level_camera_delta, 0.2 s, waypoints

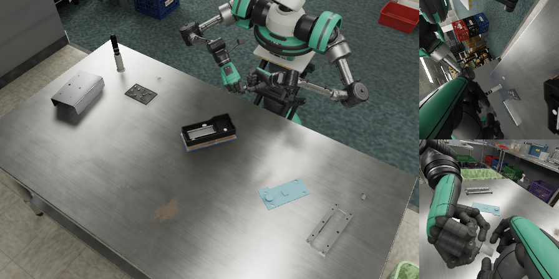R 140 1112 1197, 45 89 2, 16 -6 -98, 15, tips 18 25 106, 17 68 107, 6 44 72, -10 40 64, -21 39 57. L 148 1101 1198, -90 41 -13, 6 -18 -98, 3, tips 17 -34 106, 18 -60 107, 7 -44 68, -10 -41 61, -21 -40 55. Base. Camera 1349, 0 77 63, 100 1 0

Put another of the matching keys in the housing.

R500499500500500500501t500500500i500500500m500500501r500500502l500500502 L500500500500500500498t500499500i500501500m500500500r500500500l501501501 B500500500
